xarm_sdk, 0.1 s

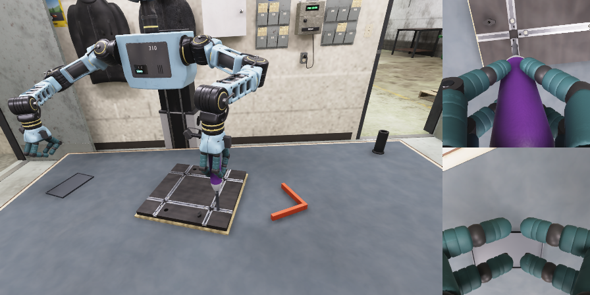R 445 -351 106, 0 0 -100, -100 8 0, 6, tips 19 -11 109, 19 11 109, -19 11 109, -19 -11 109. L 505 401 169, -3 -2 -100, -99 12 3, 7, tips 21 11 130, 19 -13 130, -19 -8 129, -19 10 129. Base. Camera 1051 589 548, -85 -26 -46, -27 96 -5
right.set_servo_cartesian([444.5, -350.8, 106.1, 179.9, 0.1, -94.8])
right.set_gripper_position(47)
right.move_thumb(18.6, -11.3, 109.1)
right.move_index(18.6, 11.0, 108.9)
right.move_middle(-18.6, 11.0, 108.9)
right.move_ring(-18.6, -10.7, 108.9)
left.set_servo_cartesian([505.5, 400.5, 168.9, 178.5, -1.4, -96.8])
left.set_gripper_position(55)
left.move_thumb(21.2, 10.8, 129.7)
left.move_index(18.6, -12.6, 130.1)
left.move_middle(-18.6, -7.7, 128.7)
left.move_ring(-18.6, 10.2, 129.2)
base.move(0.0, 0.0, 0.0)

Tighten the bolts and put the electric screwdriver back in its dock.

right.set_servo_cartesian([444.9, -350.5, 106.1, 179.9, 0.1, -94.8])
right.move_thumb(18.6, -11.4, 109.0)
right.move_index(18.6, 11.1, 108.8)
right.move_middle(-18.6, 11.1, 108.9)
right.move_ring(-18.6, -10.8, 108.9)
left.set_servo_cartesian([505.6, 400.9, 189.7, 178.5, -1.5, -96.8])
left.set_gripper_position(0)
left.move_thumb(18.9, -1.2, 124.3)
left.move_index(18.6, 8.4, 119.4)
left.move_middle(-18.6, 8.8, 120.0)
left.move_ring(-18.6, -7.8, 120.3)
base.move(0.0, 0.2, 0.0)
